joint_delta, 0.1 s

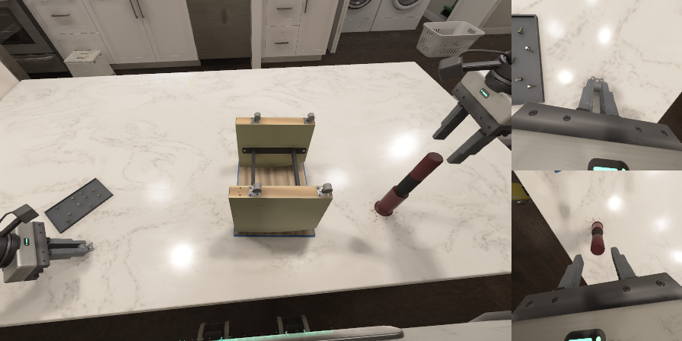R joints 92 82 -86 113 -87 95 -51, 367 -381 1018, 0 0 -100, 99 -14 0, 50. L joints -41 74 6 98 105 -42 106, 307 408 780, 27 -42 -86, -85 -53 0, 12. Torso joints 443. Base. Head -4 53. Camera 114 -5 1308, 60 -4 -80, -7 -100 0

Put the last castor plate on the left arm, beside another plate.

L468508534516500499511488 B500500500 E500500
